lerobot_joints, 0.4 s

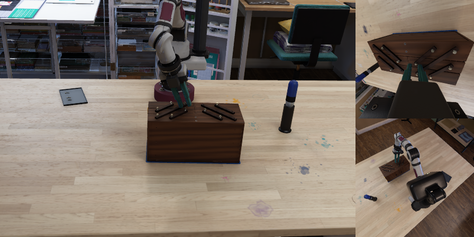R joints 11 41 73 -12 99 -35, 430 -7 188, -20 35 -92, -23 -93 -30, 16. Camera 1669 -161 808, -87 9 -48, 8 100 4
{"j1.pos": 10.9, "j2.pos": 41.0, "j3.pos": 73.0, "j4.pos": -12.2, "j5.pos": 99.1, "j6.pos": -34.9, "grip.pos": 20}

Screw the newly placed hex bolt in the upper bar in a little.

{"j1.pos": 3.9, "j2.pos": 33.3, "j3.pos": 83.3, "j4.pos": -17.3, "j5.pos": 82.5, "j6.pos": -43.9, "grip.pos": 20}
